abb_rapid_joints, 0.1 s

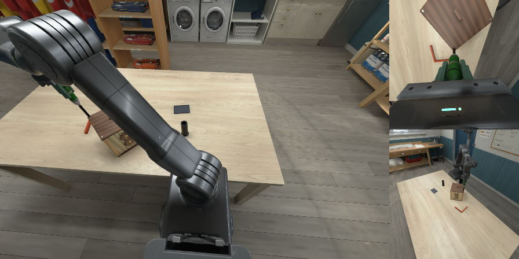R joints -68 48 42 0 90 -33, 358 577 342, 0 0 -100, -98 -20 0, 30. Torso joints 470. Base. Camera -97 7 742, 59 4 -80, 7 -100 0
MoveAbsJ [-68.3,47.8,42.3,-0.1,89.9,-33.4], vmax, fine, tool0;
g_MoveTo 29.9;
Set_torso [470.2];
Set_base [0.0,0.0,0.0];

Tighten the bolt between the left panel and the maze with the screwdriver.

MoveAbsJ [-68.3,47.9,42.6,-0.1,89.6,-33.4], vmax, fine, tool0;
g_MoveTo 14.0;
Set_base [0.0,-0.1,0.0];
